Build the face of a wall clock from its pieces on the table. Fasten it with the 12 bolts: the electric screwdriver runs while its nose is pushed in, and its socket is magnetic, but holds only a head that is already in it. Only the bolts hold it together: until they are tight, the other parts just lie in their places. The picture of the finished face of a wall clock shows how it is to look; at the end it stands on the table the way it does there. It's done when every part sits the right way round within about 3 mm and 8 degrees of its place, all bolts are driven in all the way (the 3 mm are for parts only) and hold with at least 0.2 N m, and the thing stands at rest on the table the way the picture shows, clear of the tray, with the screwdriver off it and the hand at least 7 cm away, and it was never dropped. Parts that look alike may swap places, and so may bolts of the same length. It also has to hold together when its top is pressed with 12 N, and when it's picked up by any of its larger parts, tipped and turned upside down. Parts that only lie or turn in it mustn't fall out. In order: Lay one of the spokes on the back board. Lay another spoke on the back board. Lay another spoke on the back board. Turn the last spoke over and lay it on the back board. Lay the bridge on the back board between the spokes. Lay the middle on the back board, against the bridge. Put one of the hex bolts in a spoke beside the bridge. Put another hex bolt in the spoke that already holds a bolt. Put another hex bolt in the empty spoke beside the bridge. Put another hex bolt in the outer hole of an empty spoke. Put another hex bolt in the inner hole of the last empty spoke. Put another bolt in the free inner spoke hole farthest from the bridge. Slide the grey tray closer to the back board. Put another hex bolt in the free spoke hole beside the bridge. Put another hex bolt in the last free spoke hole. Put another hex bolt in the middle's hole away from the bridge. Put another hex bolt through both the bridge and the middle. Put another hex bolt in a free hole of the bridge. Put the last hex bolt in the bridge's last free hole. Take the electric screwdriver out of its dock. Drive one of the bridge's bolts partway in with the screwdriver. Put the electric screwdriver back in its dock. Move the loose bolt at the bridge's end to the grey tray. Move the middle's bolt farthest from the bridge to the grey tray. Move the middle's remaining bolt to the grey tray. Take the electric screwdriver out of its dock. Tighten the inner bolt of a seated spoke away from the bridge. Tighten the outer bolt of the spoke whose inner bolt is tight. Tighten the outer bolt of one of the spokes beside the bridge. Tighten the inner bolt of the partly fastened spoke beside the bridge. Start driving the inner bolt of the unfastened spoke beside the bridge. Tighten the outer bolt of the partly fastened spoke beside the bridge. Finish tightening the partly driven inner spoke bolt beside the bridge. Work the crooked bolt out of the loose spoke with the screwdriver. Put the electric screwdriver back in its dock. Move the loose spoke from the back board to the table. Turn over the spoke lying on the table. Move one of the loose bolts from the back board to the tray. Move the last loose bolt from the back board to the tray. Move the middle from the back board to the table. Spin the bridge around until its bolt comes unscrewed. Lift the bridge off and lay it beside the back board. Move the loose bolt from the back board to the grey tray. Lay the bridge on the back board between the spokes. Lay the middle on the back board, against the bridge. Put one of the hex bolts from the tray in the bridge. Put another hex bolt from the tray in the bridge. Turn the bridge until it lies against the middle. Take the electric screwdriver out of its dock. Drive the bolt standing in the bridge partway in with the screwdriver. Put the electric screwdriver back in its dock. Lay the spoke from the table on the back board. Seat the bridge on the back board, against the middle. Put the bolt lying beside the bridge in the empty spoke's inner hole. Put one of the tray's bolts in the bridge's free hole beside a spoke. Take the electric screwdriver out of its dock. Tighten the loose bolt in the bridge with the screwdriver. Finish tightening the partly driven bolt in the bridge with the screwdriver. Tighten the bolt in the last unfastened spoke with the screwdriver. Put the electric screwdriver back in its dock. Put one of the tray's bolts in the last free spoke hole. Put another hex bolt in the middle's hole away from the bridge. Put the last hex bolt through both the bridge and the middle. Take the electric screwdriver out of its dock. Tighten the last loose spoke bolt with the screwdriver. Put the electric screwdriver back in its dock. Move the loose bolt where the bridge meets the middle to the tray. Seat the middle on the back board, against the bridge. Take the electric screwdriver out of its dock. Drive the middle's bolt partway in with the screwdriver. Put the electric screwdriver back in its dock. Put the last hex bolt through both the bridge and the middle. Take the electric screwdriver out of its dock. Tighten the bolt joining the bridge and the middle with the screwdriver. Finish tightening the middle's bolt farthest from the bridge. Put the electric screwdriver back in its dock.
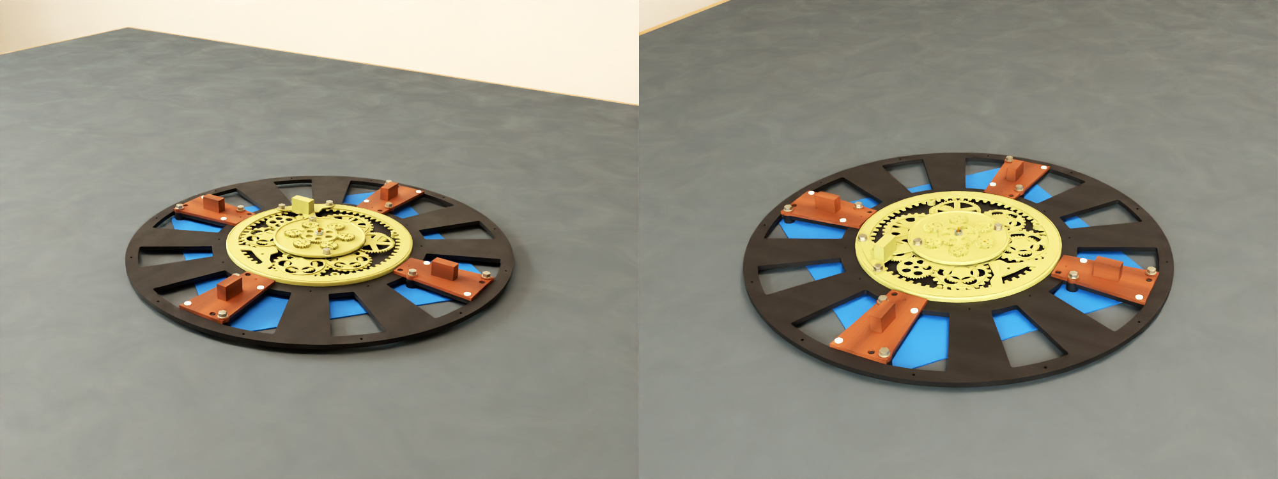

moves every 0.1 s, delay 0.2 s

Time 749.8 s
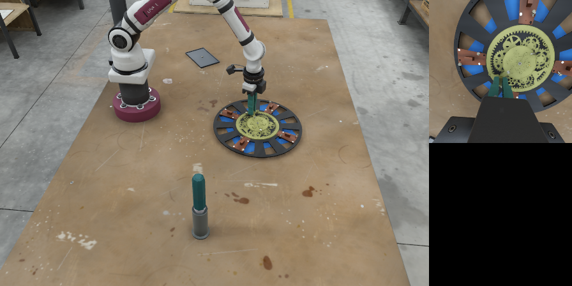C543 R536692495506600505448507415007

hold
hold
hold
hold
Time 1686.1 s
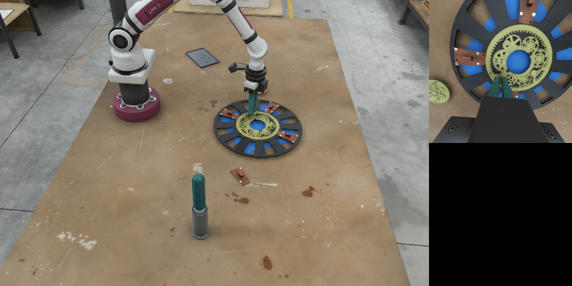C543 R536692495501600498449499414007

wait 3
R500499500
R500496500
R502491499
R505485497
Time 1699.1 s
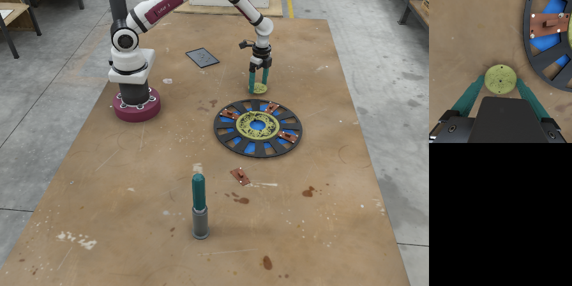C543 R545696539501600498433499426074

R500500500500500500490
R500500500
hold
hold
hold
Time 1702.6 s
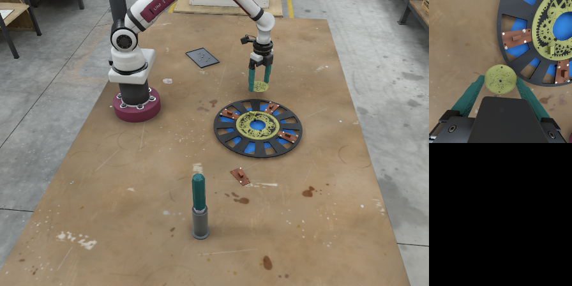C543 R544686525501600499423500436074

R493500443499518501500
R493501443499517500500
R494503446498516500500
R495508456499513501500
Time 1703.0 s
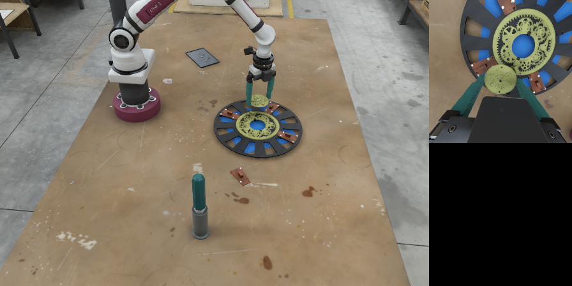C543 R542686505500600500411500454074

R497512469499509501500
R499513484499505500500
R500511494
hold
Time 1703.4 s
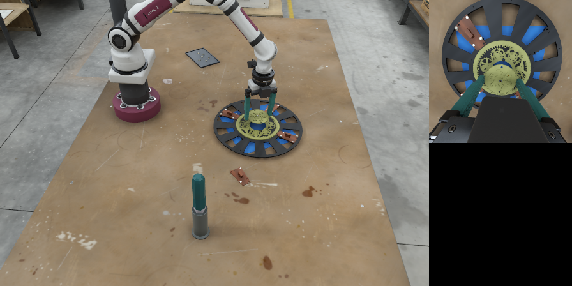C543 R540689483499600499403499475074

R500502500
hold
hold
hold
hold
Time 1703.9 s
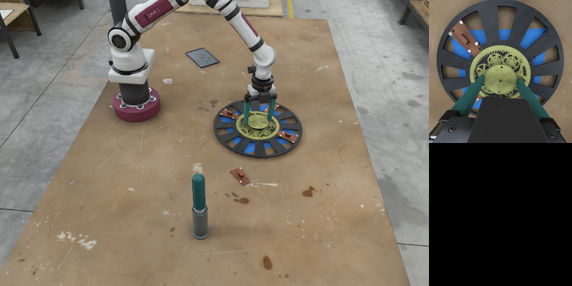C543 R540692482500600498403499476074

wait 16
R501502500
R502503501499501500500
R501504501
R500503501
R500503500499500500500
R500502499498499501500
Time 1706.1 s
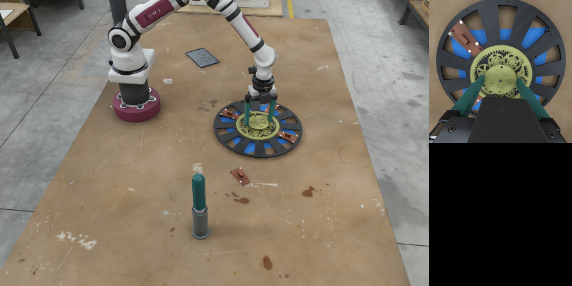C543 R540693482500600498403499477074

hold
hold
hold
hold
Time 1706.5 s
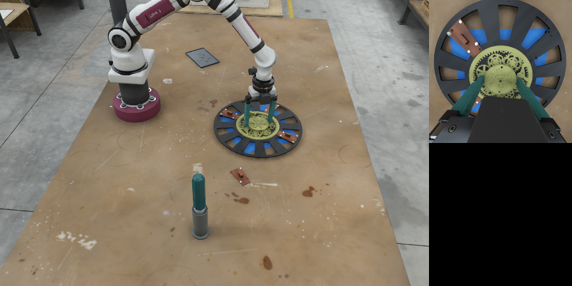C543 R540694482499600496403498476074

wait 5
R499500500500500499500
R499500500500500498500
hold
hold
hold
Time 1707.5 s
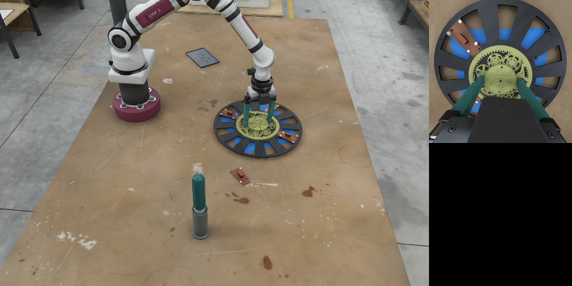C543 R540694482501600496403500476074

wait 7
R501500499
R501501499
R500502499
R500501500
hold
R500500501
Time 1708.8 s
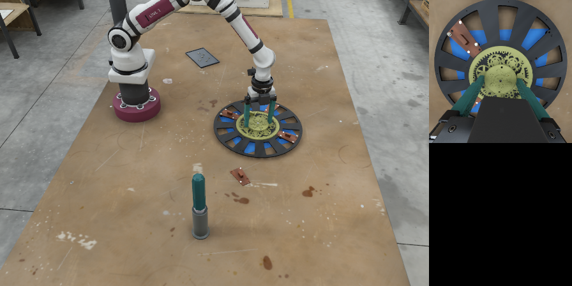C543 R540694482501600496403500476074

R499500501
hold
hold
R500501500
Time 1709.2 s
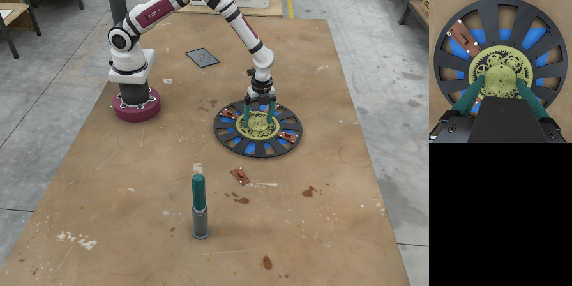C543 R540694482501600496403500476074

R500502500
hold
hold
hold
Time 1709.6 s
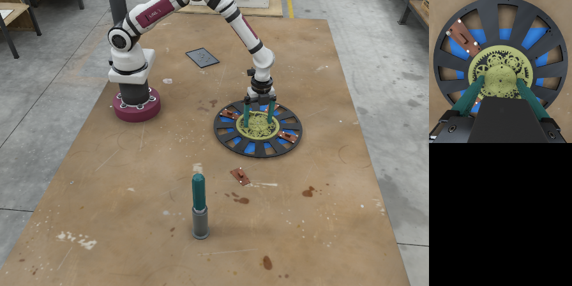C543 R540694482501600496403500476074

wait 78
R500500500
R500499500
hold
R500499500
hold
hold
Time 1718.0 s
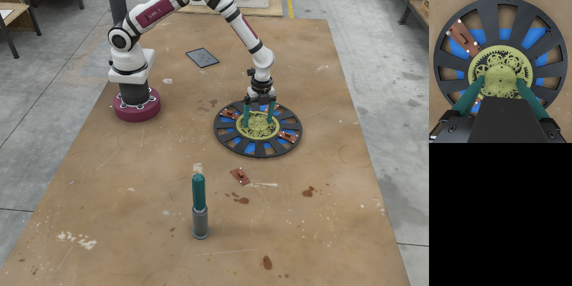C543 R540694482501600496403500476074

hold
hold
hold
hold
hold
hold
hold
hold
R500500499
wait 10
R500501500
R500502500
hold
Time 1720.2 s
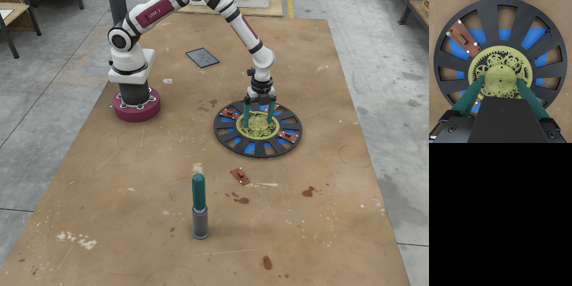C543 R540694482501600496403500476074

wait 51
R500501500500500500514
hold
hold
hold
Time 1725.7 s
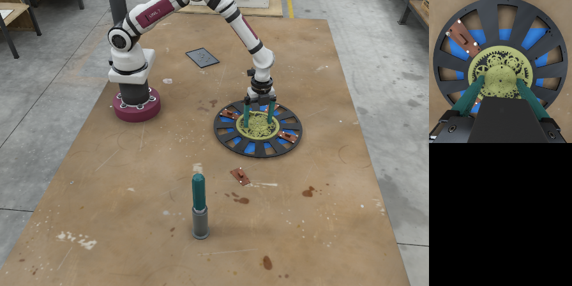C543 R540695482501600496403500476074

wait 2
R500500500
R500497500
R500493500
R499486500500498500500
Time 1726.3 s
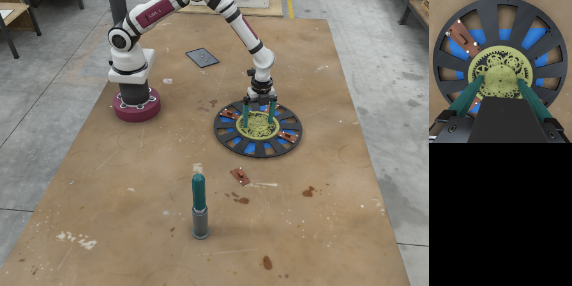C543 R540695482500600496403499476080

R499481502500494500482
R498481507500486500500
R498484513500478501462
R498488516501471501500
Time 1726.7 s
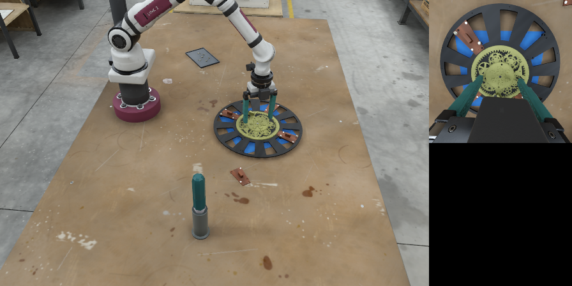C543 R539688482501600496404500470080

R497492518501468502461
R497493518501468501500
R498494517501470501483
R499495513501477501500
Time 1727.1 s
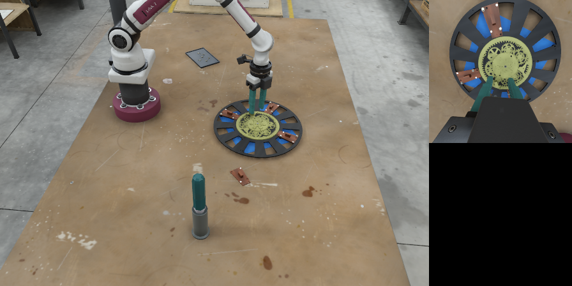C543 R538684489501600497425499434027

R499497507501486501500
R499499503501493500500
R500500501
hold
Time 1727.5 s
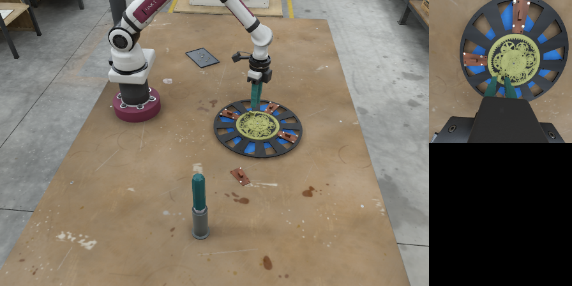C543 R538682493501600498447499415017

hold
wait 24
R499502501
R497509502
R496517504500501501500
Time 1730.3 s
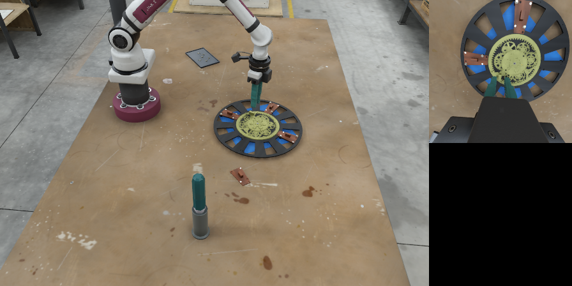C543 R538682494501600499448500415017

R496522504
R496522503
R497517501
R499510500499500500497
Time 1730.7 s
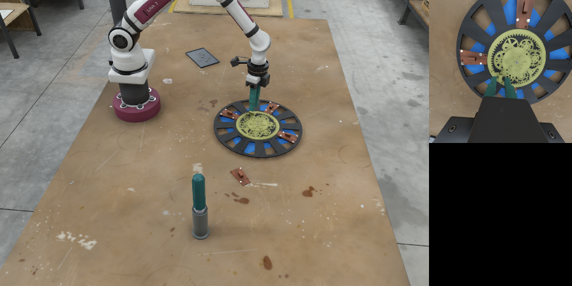C543 R537688495500600499447499415017

R500505500
hold
R500500500500500499497
hold
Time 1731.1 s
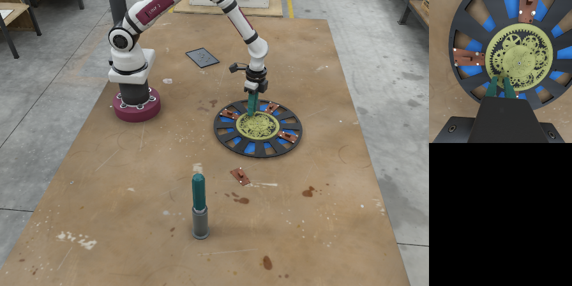C543 R536693495500600498447498415014

R500499500500500500497
hold
R500500500500500500497
hold
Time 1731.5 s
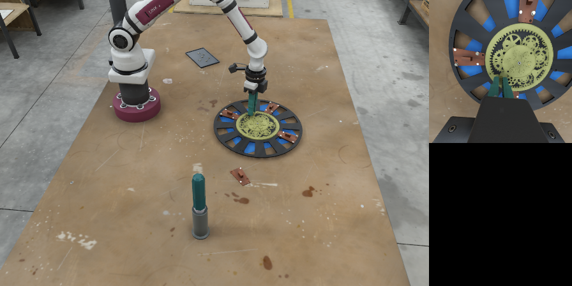C543 R536693495501600498447499415008

hold
hold
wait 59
R500499500
hold
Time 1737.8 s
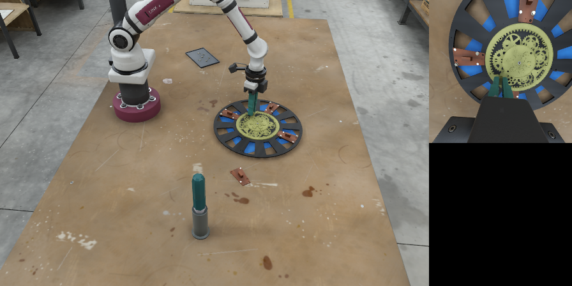C543 R536693495501600498447499415007

hold
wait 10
R501500500
R501500499500498501500
hold
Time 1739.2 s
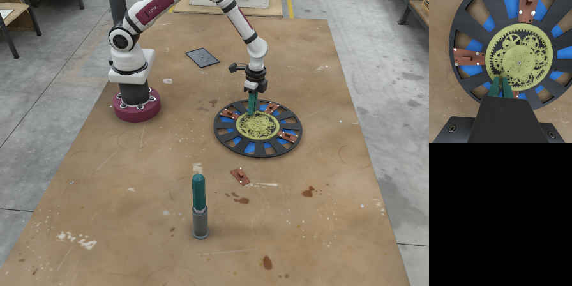C543 R536693495501600498447499415007

hold
R500500500
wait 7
R499500500500501499500
hold
hold
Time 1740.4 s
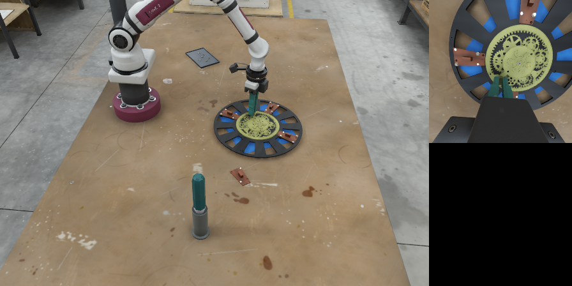C543 R536693495500600498449498414007

hold
hold
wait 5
R500501500
hold
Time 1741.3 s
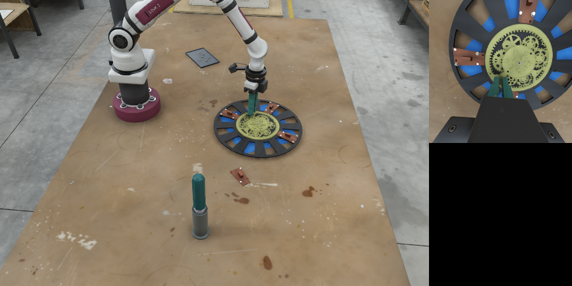C543 R536693495501600498448499415007

R500501500
hold
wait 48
R500501500500500500510
hold
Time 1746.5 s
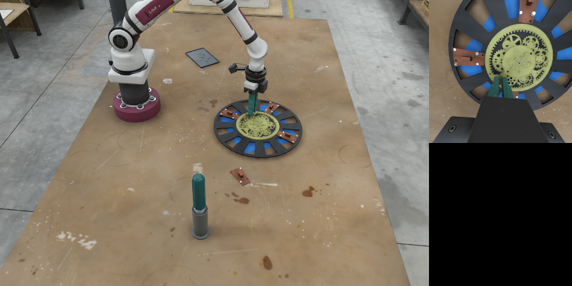C543 R536693495501600498448499415007

hold
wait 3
R500499500
R500497500
R501494500
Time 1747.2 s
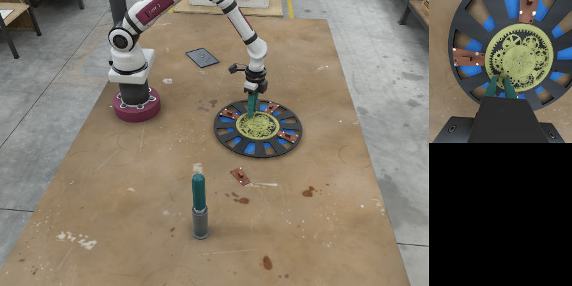C543 R536693495501600498448499415017

R504489498
R508484496
R514481493
R518482491
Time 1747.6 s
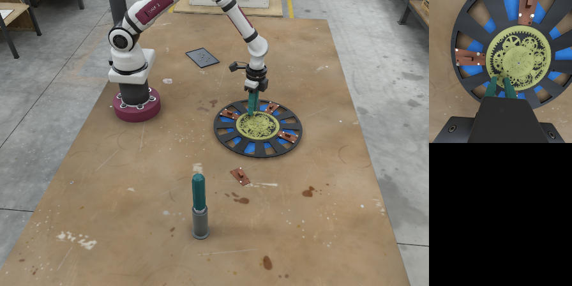C543 R537691495501600498448499415017

R516487492
R511493494
R505497497
R502499499
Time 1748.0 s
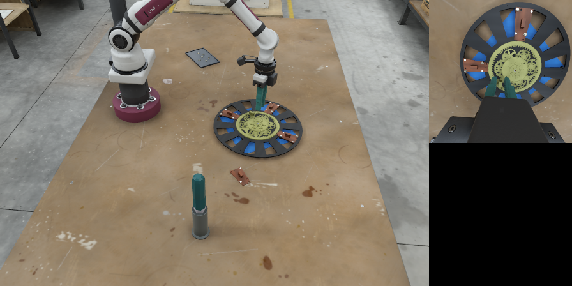C543 R543684492501600498448499415017

hold
hold
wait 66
R498500505501496500500
R494500513501489501500
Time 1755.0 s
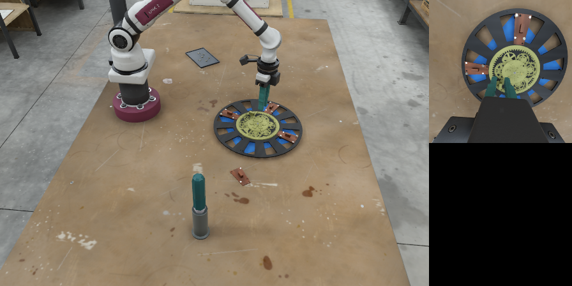C543 R544683491501600498448499415017

R489501525500479502500
R484502535500470502500
R480502540501465502500
R479502542502463502500
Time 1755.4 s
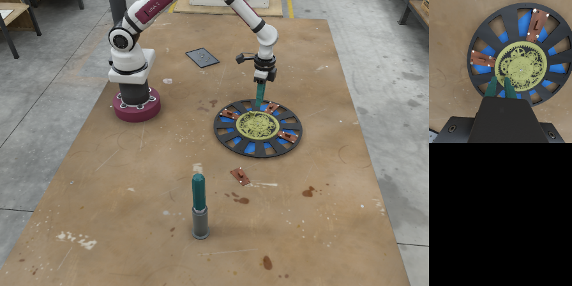C543 R541683498500600498467498406017

R479501542502462502500
R478501542502462503500
R479501542503462503500
R479501543503462503500
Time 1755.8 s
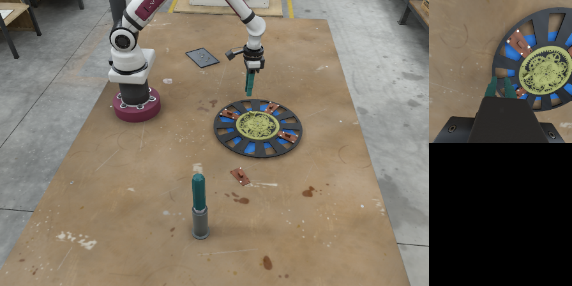C543 R533684515498600499520499402017

R479501543503462502500
R480501544504462502500
R480501543504462503500
R481501543504462503500
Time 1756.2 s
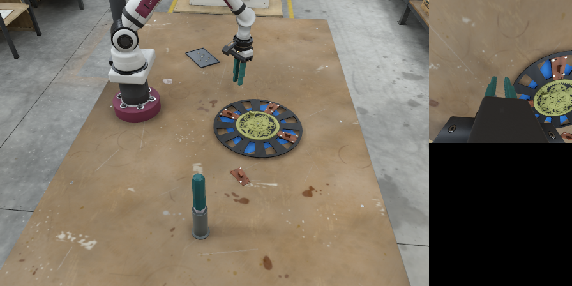C543 R524684533495600500569503427017

R480500543504462502500
R479500543505462502497
R479500542505462502500
R479501542505462503500
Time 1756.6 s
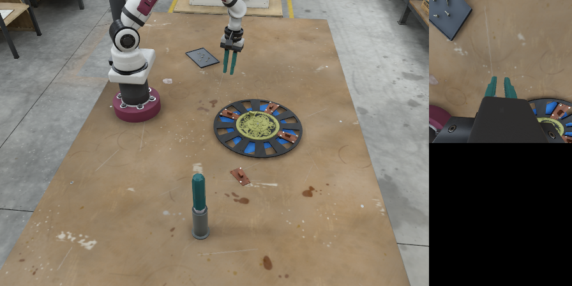C543 R516684551492600501596508474017

R480501542506462502497
R480501542506463502500
R480502543506462502500
R480502544507462502500
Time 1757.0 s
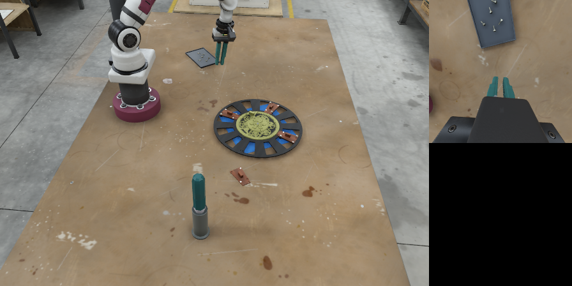C543 R507685569489599502595511529011

R480502544507462502500
R480501544507463502500
R479501543507463502500
R478502543508463502500
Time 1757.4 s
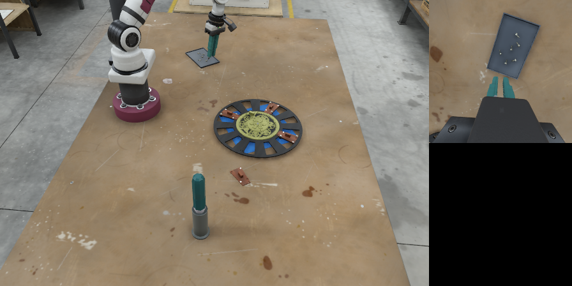C543 R498686587485599501566509575011

R480505537507467501500
R484509529506474501500
R491511519504484501500
R496511510503492501500
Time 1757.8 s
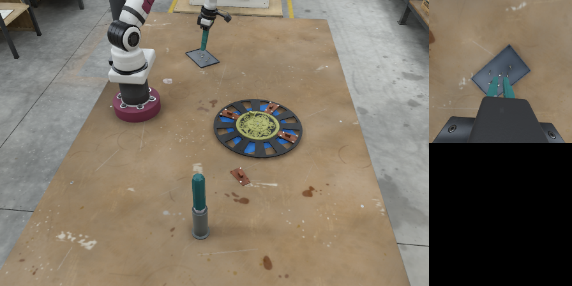C543 R490686601482598501526503597011

R499507503
R500503501
hold
hold
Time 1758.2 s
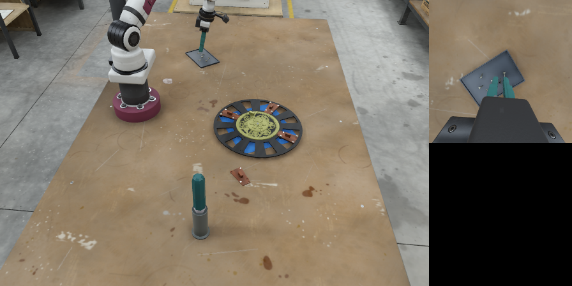C543 R487691606481598502510500599011

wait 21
R502501500
R507505499
R511508499
R511509499
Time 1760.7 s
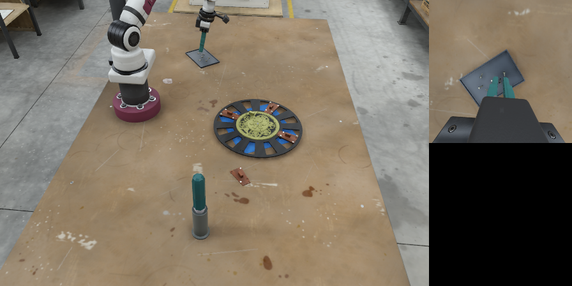C543 R487691606481598503511500599011

R507509499500500500500
R503508499
R501505500
R500503500
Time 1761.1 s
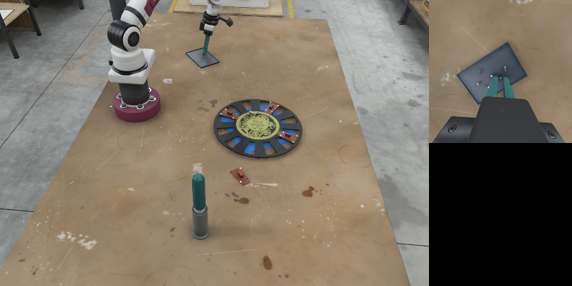C543 R491694606480598502511500599011

hold
R500500500
hold
hold
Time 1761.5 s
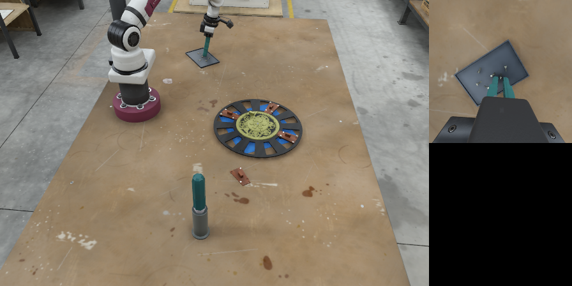C543 R491696606480598502511500599011

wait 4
R500502500
R500503500
hold
R500501500500500500489
hold
hold
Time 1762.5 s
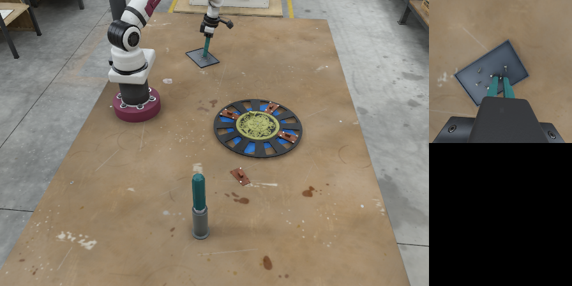C543 R491696606480598502511500599011

hold
hold
hold
hold
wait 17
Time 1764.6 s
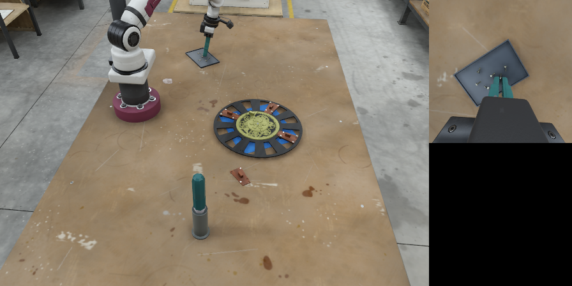C543 R491696606480598503511500599006

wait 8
R500499500
R500494499
R502488496498502500500
R504484487492504499500
R507483475485507497500
R511489460477511493500
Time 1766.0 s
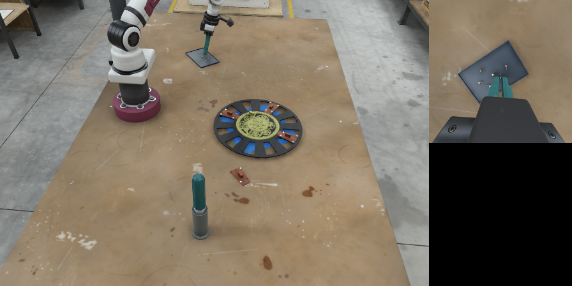C543 R492693605481598501513502599006

R515495448471514490500
R518498442468514487500
R520497439468513485500
R520495439470511482500
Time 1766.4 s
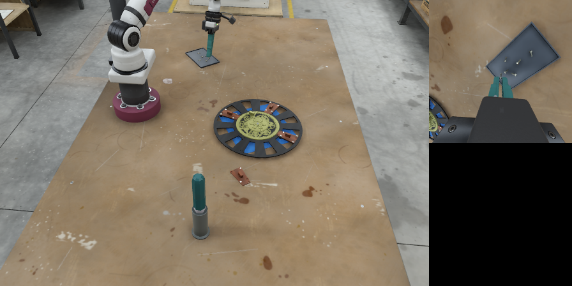C543 R496689591487596477528526593006

R520495440472509481500
R521495441474506479500
R522495441477503478500
R521495442481500477500
